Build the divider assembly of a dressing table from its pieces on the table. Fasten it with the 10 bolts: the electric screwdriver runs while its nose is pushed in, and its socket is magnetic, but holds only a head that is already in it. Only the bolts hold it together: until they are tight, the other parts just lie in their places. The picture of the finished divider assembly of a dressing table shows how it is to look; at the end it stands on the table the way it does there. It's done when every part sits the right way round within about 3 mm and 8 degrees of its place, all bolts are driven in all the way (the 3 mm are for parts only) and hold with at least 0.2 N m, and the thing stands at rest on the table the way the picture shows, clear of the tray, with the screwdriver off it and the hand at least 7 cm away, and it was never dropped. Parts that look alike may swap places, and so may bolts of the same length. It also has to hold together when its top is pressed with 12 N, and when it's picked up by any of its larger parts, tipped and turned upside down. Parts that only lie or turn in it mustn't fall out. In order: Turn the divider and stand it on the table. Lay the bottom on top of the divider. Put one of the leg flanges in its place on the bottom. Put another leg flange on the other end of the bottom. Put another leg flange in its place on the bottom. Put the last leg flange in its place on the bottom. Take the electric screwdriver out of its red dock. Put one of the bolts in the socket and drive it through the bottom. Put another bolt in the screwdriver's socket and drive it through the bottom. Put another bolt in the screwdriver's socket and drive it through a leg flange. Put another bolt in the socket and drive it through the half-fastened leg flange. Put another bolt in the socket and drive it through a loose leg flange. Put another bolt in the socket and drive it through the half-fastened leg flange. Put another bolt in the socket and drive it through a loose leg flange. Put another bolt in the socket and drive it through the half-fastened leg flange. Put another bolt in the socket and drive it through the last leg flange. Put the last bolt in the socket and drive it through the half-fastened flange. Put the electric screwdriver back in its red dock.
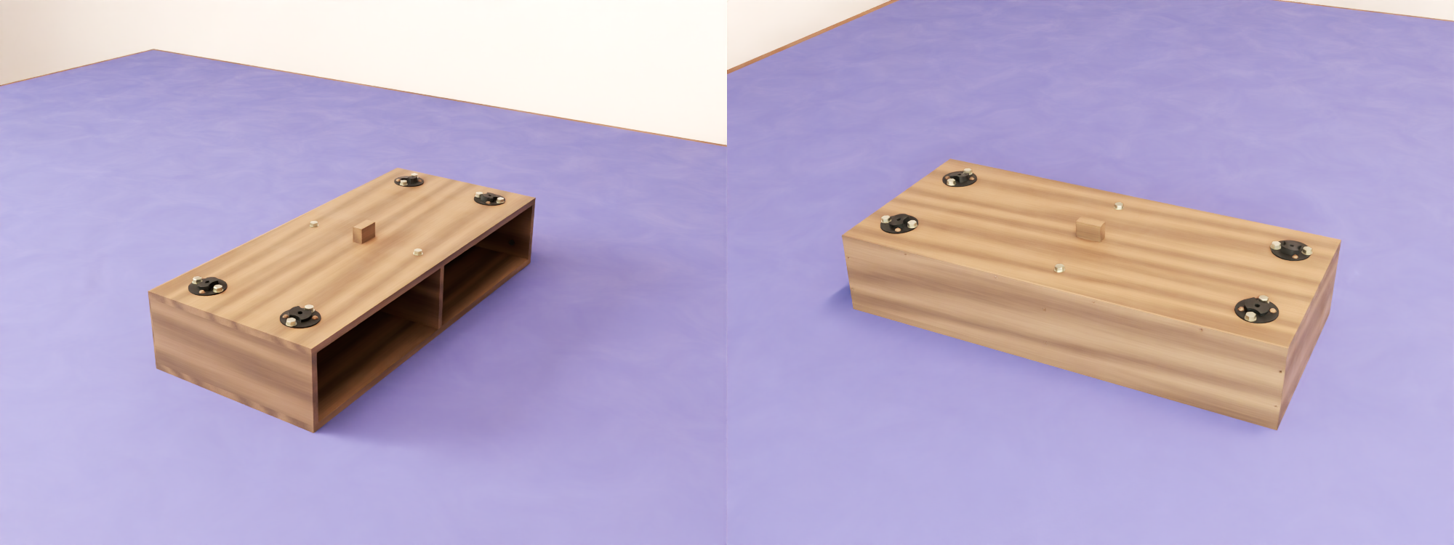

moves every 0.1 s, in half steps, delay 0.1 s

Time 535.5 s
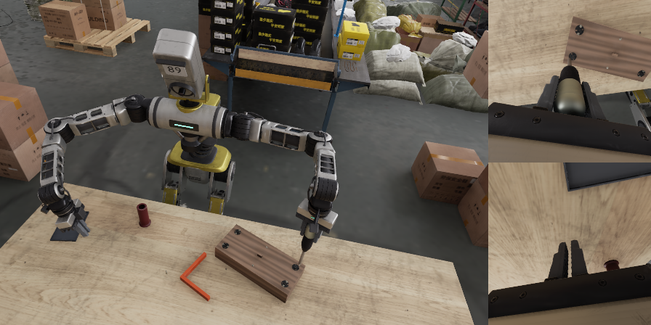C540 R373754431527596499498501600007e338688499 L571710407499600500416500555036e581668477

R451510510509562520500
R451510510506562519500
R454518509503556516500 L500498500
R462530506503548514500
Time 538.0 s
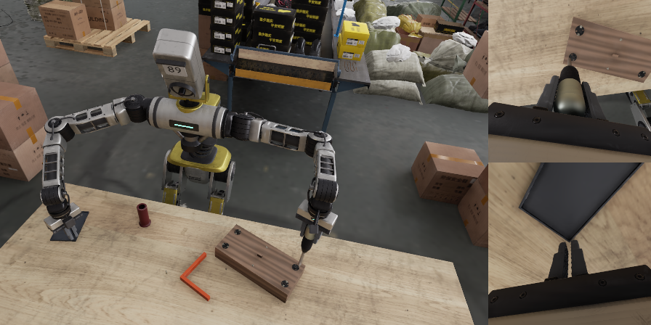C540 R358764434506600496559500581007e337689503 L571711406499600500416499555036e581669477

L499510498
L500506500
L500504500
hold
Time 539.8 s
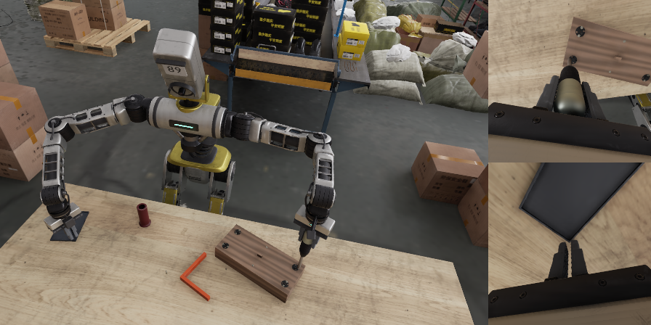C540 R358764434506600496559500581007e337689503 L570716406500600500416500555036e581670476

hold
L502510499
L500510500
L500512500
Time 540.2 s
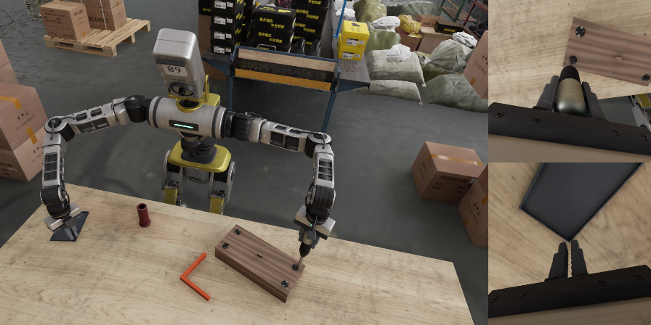C540 R358764434506600496559500581007e337689503 L571716406499600500416500555036e581670476

hold
hold
hold
hold
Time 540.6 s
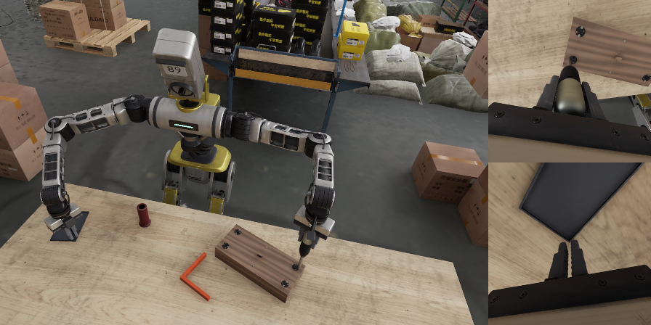C540 R358764434506600496559500581007e337689503 L570716406500600500416500555036e581670476

hold
hold
hold
hold
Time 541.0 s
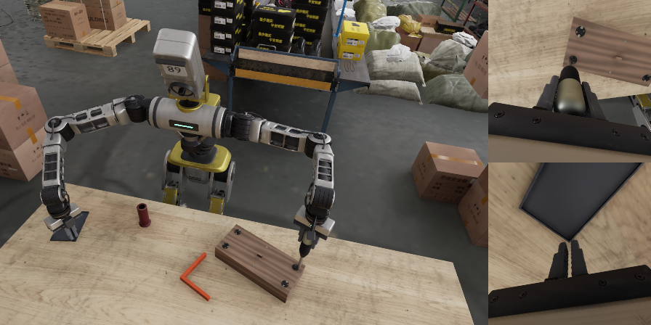C540 R358764434506600496559500581007e337689503 L570716406500600500416500555036e581670477

hold
hold
hold
hold
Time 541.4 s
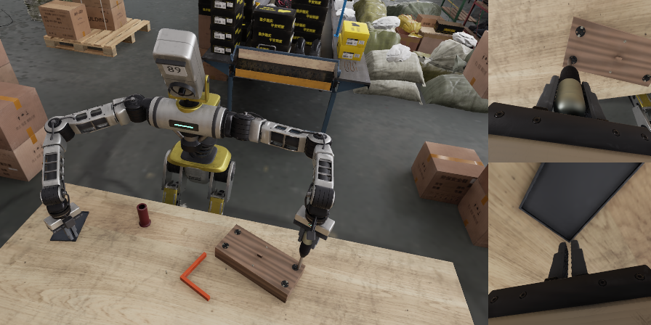C540 R358764434506600496559500581007e337689503 L570716406500600500416500555036e581670477

hold
hold
hold
hold
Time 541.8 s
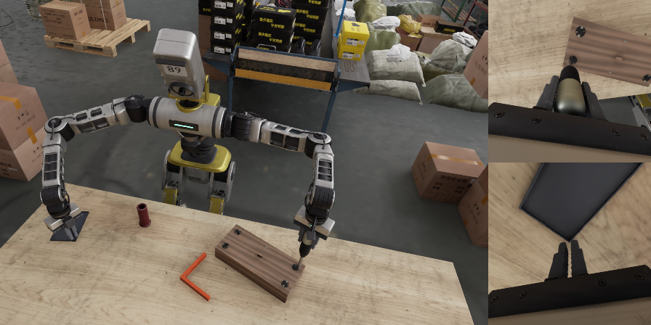C540 R358764434506600496559500581007e337689503 L570717406500600500416500555036e581670477

hold
hold
hold
hold
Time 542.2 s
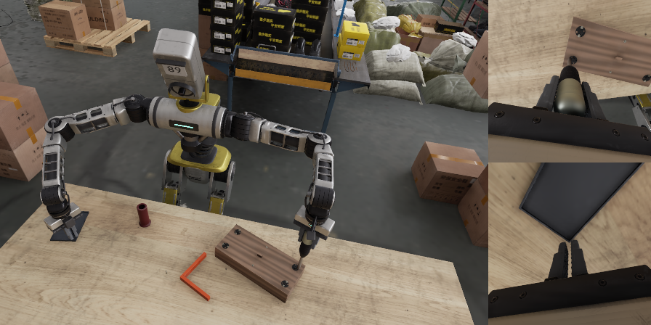C540 R358764434506600496559500581007e337689503 L570717406500600500416500555036e581670477

hold
hold
hold
hold
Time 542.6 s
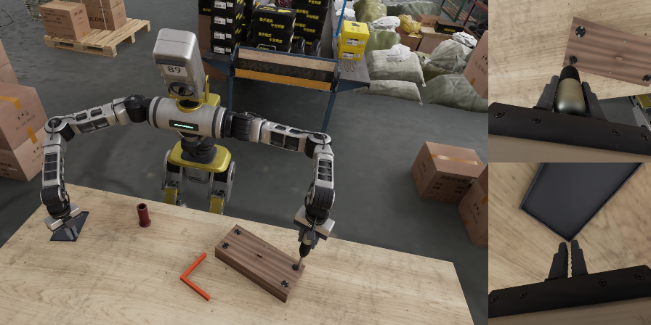C540 R358764434506600496559500581007e337689503 L570717406500600500416500555036e581670477

hold
hold
hold
hold
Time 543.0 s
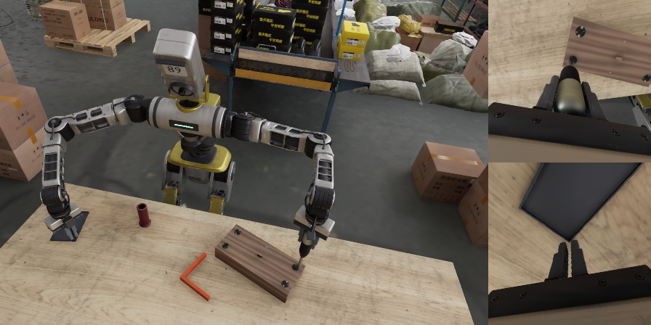C540 R358764434506600496559500581007e337689503 L570717406500600500416500555036e581670477

hold
hold
hold
hold
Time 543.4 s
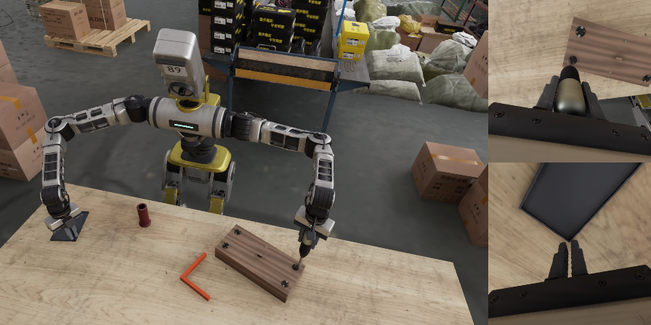C540 R358764434506600496559500581007e337689503 L570717406500600500416500555036e581670477

hold
L500504500
L500502500
L500500500
L500498500
hold
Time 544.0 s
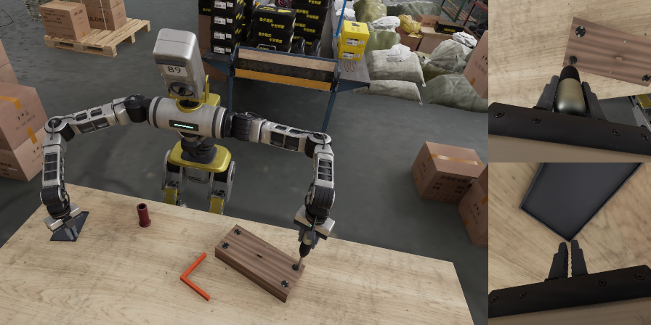C540 R358764434506600496559500581007e337689503 L570716406500600500416500555036e581670477

hold
hold
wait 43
R500488500500496500500
R500470500498488501500
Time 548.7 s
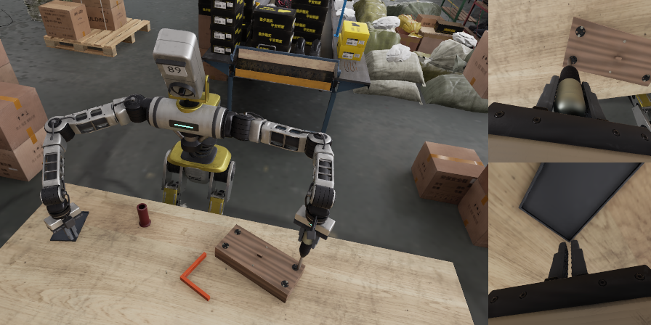C540 R358764434506600496559499581007e337689503 L570716406500600500416500555036e581670477

R497468503499470503500
R494484506499450504500
R494496506499438504500
R494498506499434504500e497490503
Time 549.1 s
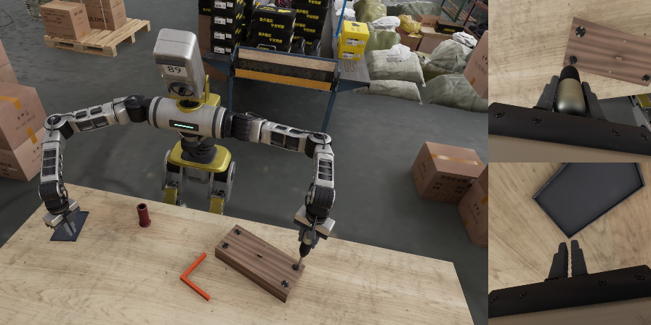C540 R357759435505600496535502594007e336687504 L570716406500600500416500555036e581670477

R494498506499432504500 Le501496502
R492498507499432504500
R492498507499432503500
R492500509499432503500
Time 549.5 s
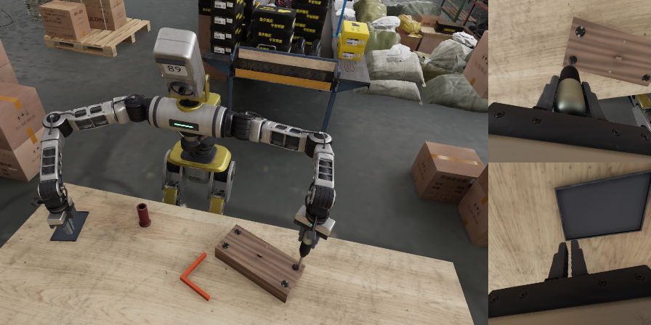C540 R356758436503600498484503599007e336684505 L570716406499600500416500555036e581669477

R492498507499432504500
R492498507499432504500
R494498506501432504500
R494498506501432504500
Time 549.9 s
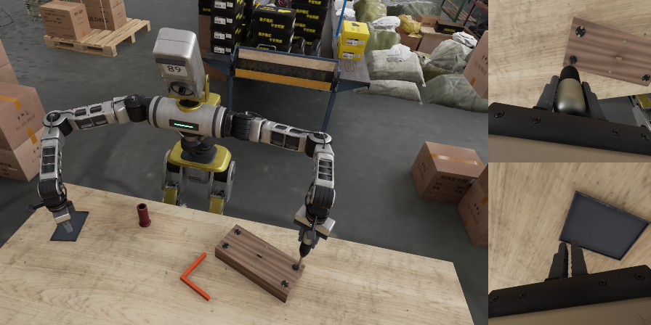C540 R354758438502600498438502578007e335684506 L570716406500600500416500555036e581669477

R494500506501432504500
R492500507501432504500
R492498507503432501500
R492498509503432501500
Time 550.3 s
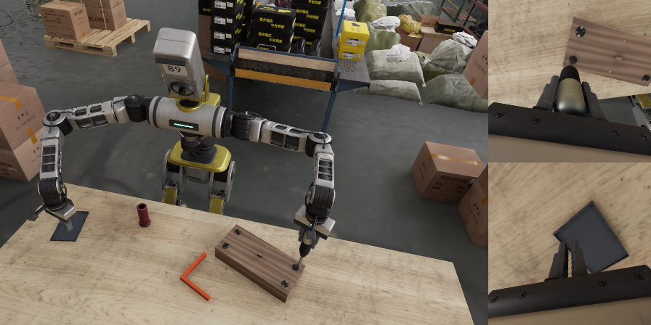C540 R352758439500600500407500537007e335684507 L570716406500600500416500555036e581669477

R492498507503432501500
R492500507503430503500
R492500507503432503500
R494498508503432501500
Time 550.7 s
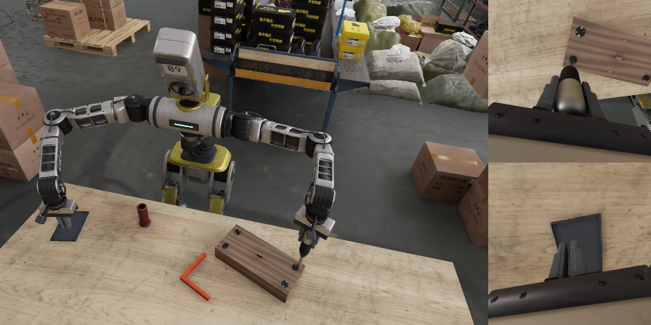C540 R351758441498600501401498486007e335684508 L570716406500600500416500555036e581669477

R494498506504432501500
R492498507504432501500
R492498507504432501500
R492498509504432501500
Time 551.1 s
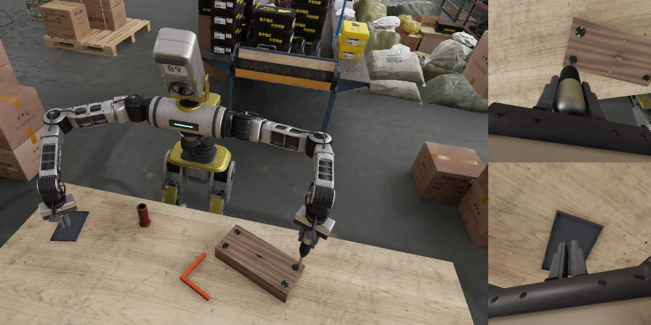C540 R349757443496600502420498440007e334684509 L570716406500600500416500555036e581669477

R494508506504436501500e498494501
R494520506504444501500 Le500500500
R497528503503462501500
R499532503503482501500
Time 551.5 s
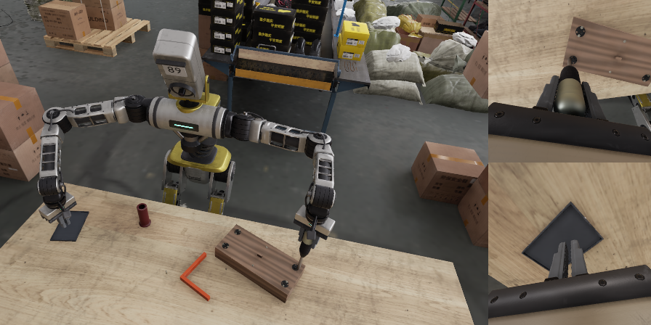C540 R347760444495600503454500411007e334683509 L570716406500600500416500555036e581670477

R499526503
R500510500500500500500
hold
R500500500
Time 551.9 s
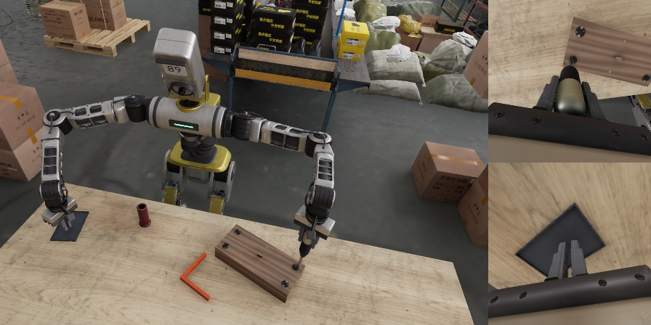C540 R347764444494600503458501409007e335684508 L570716406500600500416500555036e581669477

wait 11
R500498500
R500482500500494500500
R498466501499484498500
R491472505499466498500
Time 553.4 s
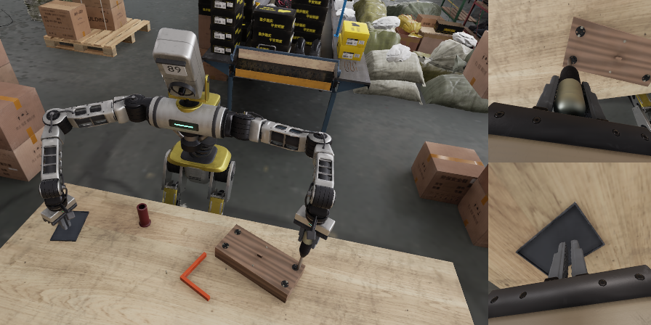C540 R347761444494600503461500408007e334683508 L570716406500600500416500555036e581669477

R485488507501448497500
R482496508501438497500
R480496509499434498500
R482496510499432498500
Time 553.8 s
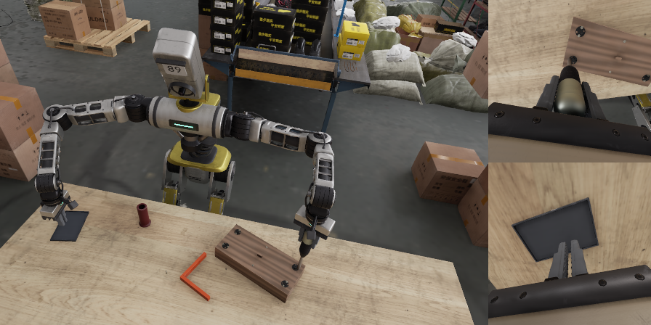C540 R344758446495600501500501400007e333682512 L570716406500600500416500555036e581669477

R482496510500430500500
R484498510498430501500
R484498510498432501500
R482498510500432500500
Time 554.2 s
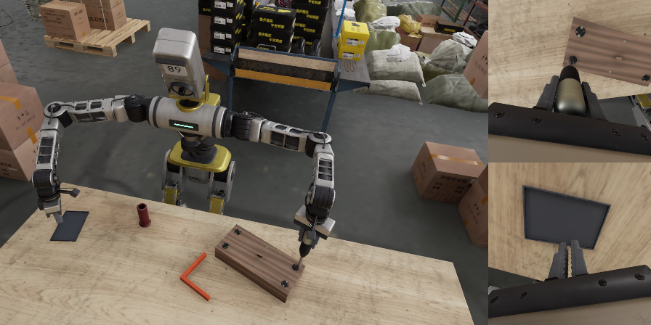C540 R340758448496600497550499413007e332681517 L570716406500600500416500555036e581669477

R482500508501432502500
R484508508499438503500
R487520506498446501500
R491528505498466501500
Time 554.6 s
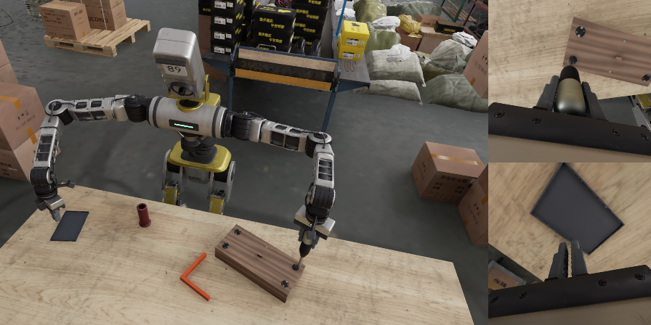C540 R337759450497600494584499446007e331681521 L570716406500600500416500555036e581669477

R497532503500486500500
R500522500
hold
hold
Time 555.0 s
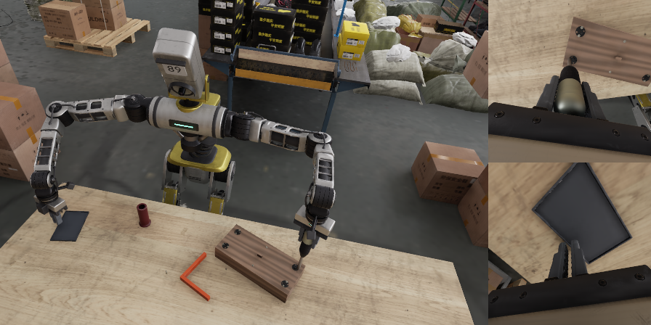C540 R336764450498600494590499456007e332682520 L570716406500600500416500555036e581669477

hold
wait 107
R508490497500504500500
R516476492500510500500
R543476483500524500500
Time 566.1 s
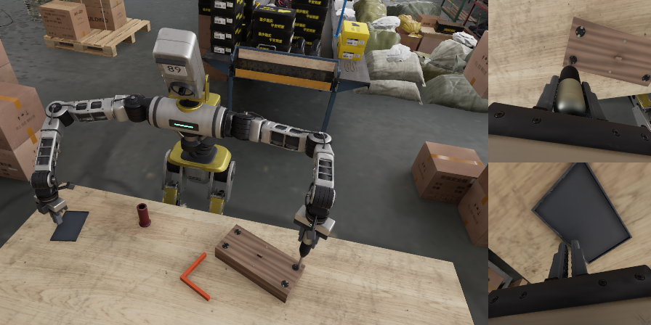C540 R337763450498600494589499454007e332682520 L570716406500600500416500555036e581669477

R571488474501540497500
R590496466501548497500e511504446
R595498462501552497500
R597498461501556497500
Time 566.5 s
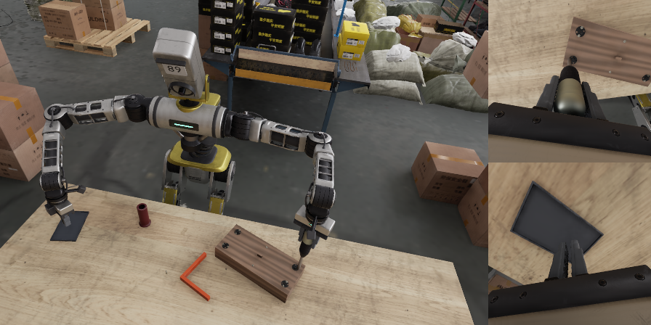C540 R350760445497600495574499433007e333683513 L570716406500600500416500555036e581669477

R595500464501556497500
R595498464501554497500e529510429
R595500464501556497500
R595498462502556499500
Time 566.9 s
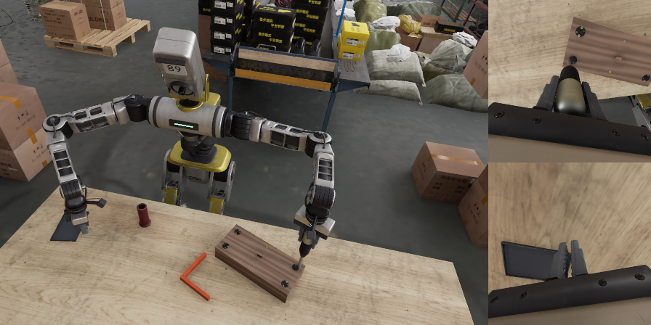C540 R371760437497600498541499409007e338685498 L570716406500600500416500555036e581669477

R597496463502556499500
R597498463500556500500
R595498464500554500500
R595498464500554500500
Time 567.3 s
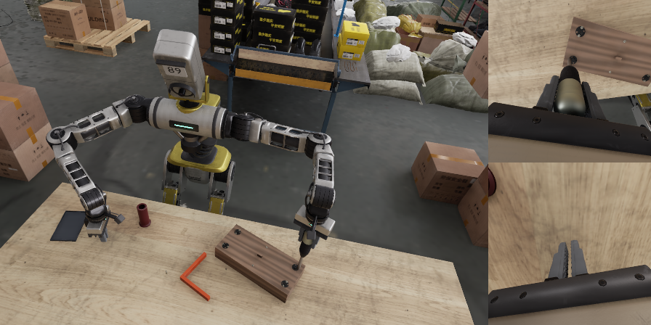C540 R392759429497600500501500400007e349688483 L570716406500600500416500555036e581670477

R597498463500556500500
R597498463502556499500
R595498464502554499500
R595498464501554502500
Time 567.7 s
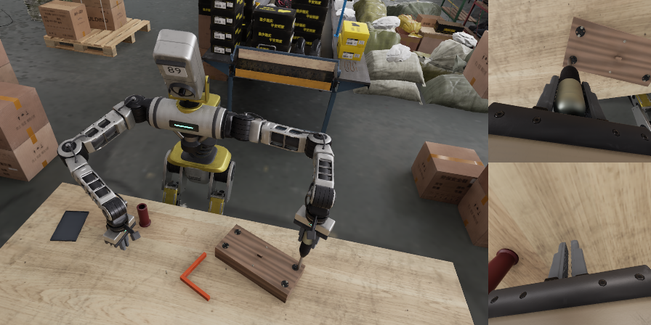C540 R413759421497600503460502408007e365691469 L570716406500600500416500555036e581670477

R597496463499554503500
R597496463501554502500
R595498464501554502500
R587506469501550502500
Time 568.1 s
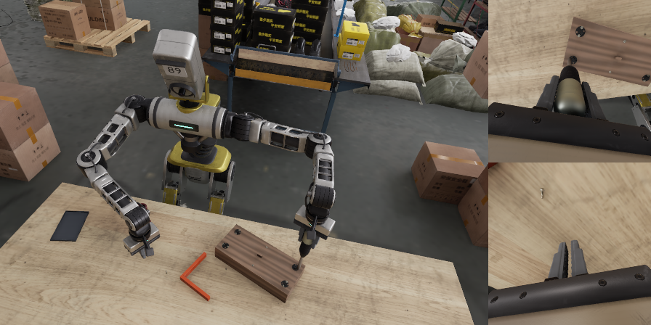C540 R435758413498600506427502432007e385693460 L570716406500600500416500555036e581670477

R575520471499542503500
R548530480499528503500
R520534491498512501500
R503526495
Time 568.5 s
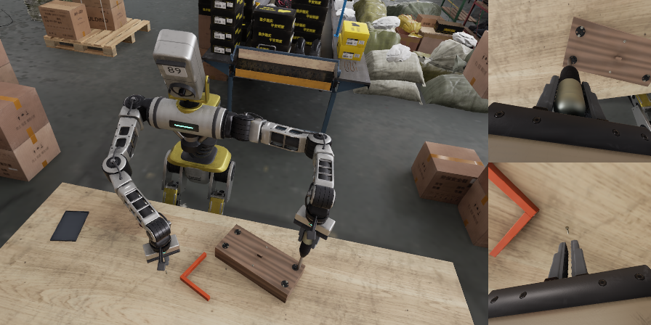C540 R451761408498600508410501457007e406694458 L570716406499600500416500555036e581670477

hold
R499500498500500500500
R500500500
hold
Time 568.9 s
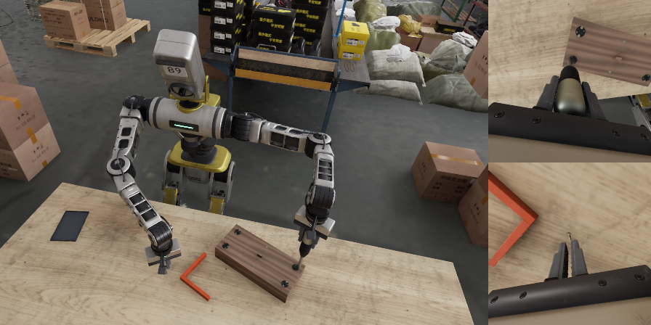C540 R451765407498600507409501459007e408696458 L570716406500600500416500555036e581670477

hold
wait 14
R500504500 L499500498502500499500
R498518501500502500500 L496500495504500499500
R496528501 L494500489509500495500
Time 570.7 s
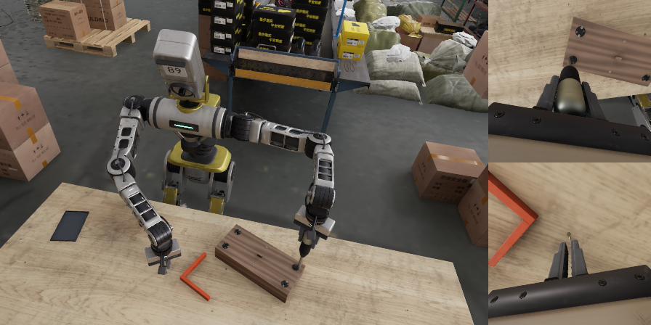C540 R451765407498600507409501459007e408696458 L570716406500600500416500555036e581670476

R498526501 L489502480514500491500
R497518499 L485504475517500488500e462476445
L484506472519500487500
R500504500500502500493 L484506472521500487500
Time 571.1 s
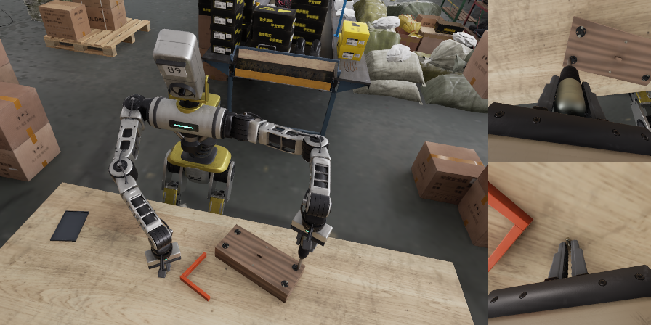C540 R450770407498600507409501460007e409699459 L568716402505599510416499554036e576666468

L482508472521500487500
R500502500500500500500 L485508475517500488500
L487508479516502490500
L488506483512500492500
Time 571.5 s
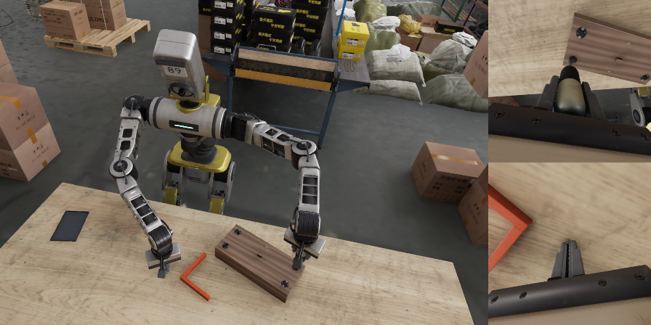C540 R451770407498600507408501460002e409699459 L565718396514596525416499554036e563664454

L492502490509500495500
R498496501 L496496495
R498478501 L499486496502500499500
R501458502499494492500 L497474499
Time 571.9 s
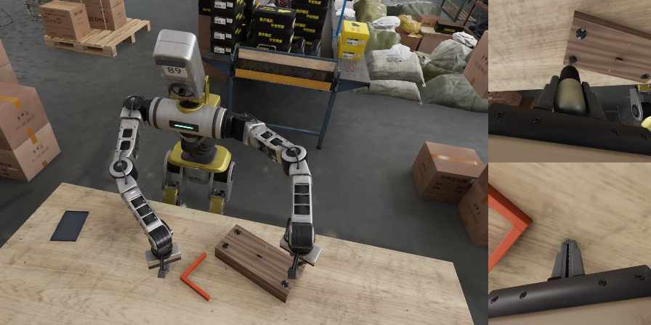C540 R450770407498600507408501460002e409698459 L563718393518593531416498554036e556665448

R500452506502478476500 L498460501
R498458511504466461500 L489452504
R498466513501460453500 L463452508496504501500
R501470515495458449500 L434460516495508504500
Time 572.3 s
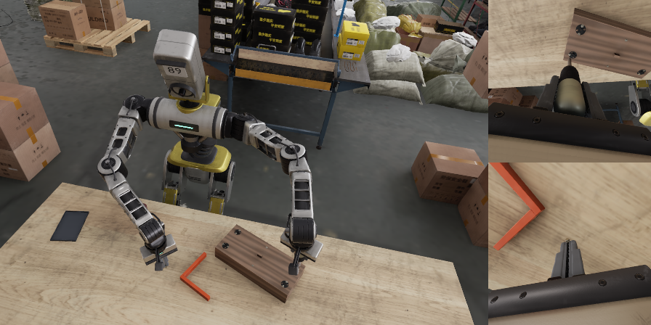C540 R450761408513599509416516447002e398696459 L562711393518593532416498554036e555662448

R501472515491460448500 L417468522494508508500e514472516
R498472513489460449500 L409474524494508508500
R498472513485462448500 L407476525494508508500
R499470515482464447500 L405476524494508508500e495480504
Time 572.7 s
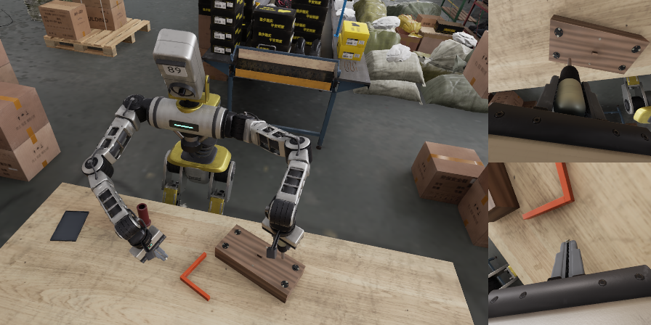C540 R450754411546588512447538424002e384701463 L546704398516595526420498559036e558657452

R498468513478466446500 L404474522494508508500
R498468513473468446500 L404472522494510508500
R496468514471472446500 L406474521494510508500
R494468515469476447500 L406474523494510508500
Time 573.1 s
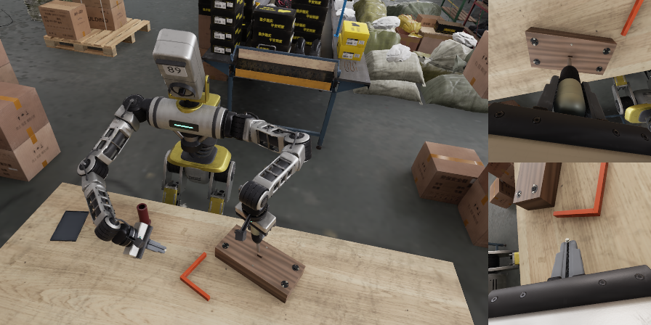C540 R450747414574566515485538409002e376709470 L525699402513597521424496565036e556653452

R494466513467480446500 L405474524494508506500
R496464514466482448500 L405474524494508506500
R505464515468488454500 L404476522492510507500e463476489
R517466513475492464500 L406476523492510507500
